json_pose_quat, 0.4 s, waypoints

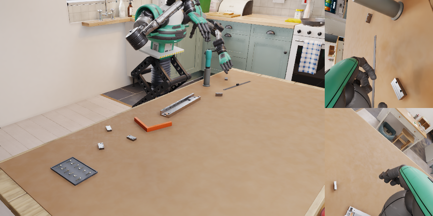R 446 -221 337, 0 0 -100, 100 0 0, 96, tips 15 -12 123, 21 106 124, 4 106 125, -13 107 122, -28 104 102. L 426 162 46, 42 24 -87, -49 87 0, 29, tips 16 -16 107, 16 -78 107, 6 -43 74, -10 -40 66, -21 -39 59. Base. Camera 1394 -1600 658, -60 69 -41, 75 66 1
{"right": {"position": [0.446, -0.221, 0.337], "rotation": [0.002, 0.708, 0.706, 0.000], "gripper": 0.096, "thumb": [0.015, -0.012, 0.123], "index": [0.021, 0.106, 0.124], "middle": [0.004, 0.106, 0.125], "ring": [-0.013, 0.107, 0.122], "little": [-0.028, 0.104, 0.102]}, "left": {"position": [0.426, 0.162, 0.046], "rotation": [0.242, -0.245, 0.937, 0.064], "gripper": 0.029, "thumb": [0.016, -0.016, 0.107], "index": [0.016, -0.078, 0.107], "middle": [0.006, -0.043, 0.074], "ring": [-0.010, -0.040, 0.066], "little": [-0.021, -0.039, 0.059]}, "base": [0.000, 0.000, 0.000]}

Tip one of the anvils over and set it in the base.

{"right": {"position": [0.445, -0.221, 0.338]}, "left": {"position": [0.425, 0.160, 0.038], "rotation": [0.093, -0.253, 0.963, 0.024], "gripper": 0.030, "little": [-0.021, -0.039, 0.058]}, "base": [0.000, 0.000, 0.001]}
